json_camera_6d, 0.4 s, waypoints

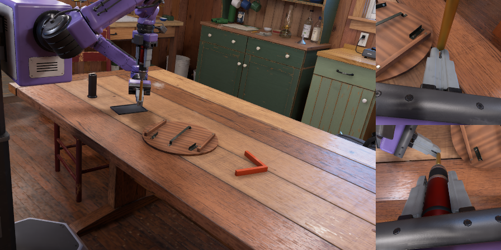R -180 -250 1507, -11 92 38, 79 31 -52, 31. L -202 -97 1583, 10 71 -70, -98 -4 -18, 2. Base. Camera 639, 12 -92 -38
{"right": {"position": [-0.180, -0.250, 1.507], "rotation": [0.600, -0.240, 0.763, 0.792, 0.314, -0.523], "gripper": 0.031}, "left": {"position": [-0.202, -0.097, 1.583], "rotation": [0.160, -0.706, -0.690, -0.982, -0.043, -0.183], "gripper": 0.002}, "base": [0.000, 0.000, 0.000]}

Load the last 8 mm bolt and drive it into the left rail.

{"right": {"position": [-0.179, -0.250, 1.507], "rotation": [0.600, -0.242, 0.762, 0.792, 0.317, -0.523], "gripper": 0.000}, "left": {"position": [-0.203, -0.097, 1.583], "rotation": [0.160, -0.705, -0.691, -0.982, -0.044, -0.184], "gripper": 0.016}, "base": [0.000, 0.000, 0.000]}
